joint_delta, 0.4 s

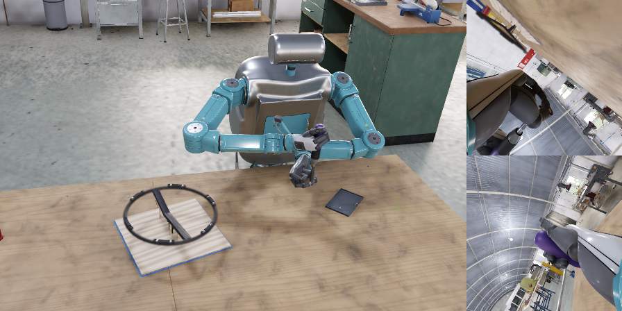R joints 90 44 -80 115 129 26 48, 575 -7 342, 2 92 40, 100 -4 5, 0, tips 67 95 78, 21 30 76, 5 28 63. L joints 78 13 -92 111 -26 -74 -10, 582 -59 132, 98 21 5, -22 97 12, 0, tips 19 -41 106, 19 -53 107, 7 -45 62. Torso joints 158. Base. Camera 1848 -733 1093, -82 25 -52, 26 97 5

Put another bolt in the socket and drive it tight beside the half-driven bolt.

R500499498500499500498500t497500502i501500490m501505494 L533588478533495675541501t500497499i501504498m500500500
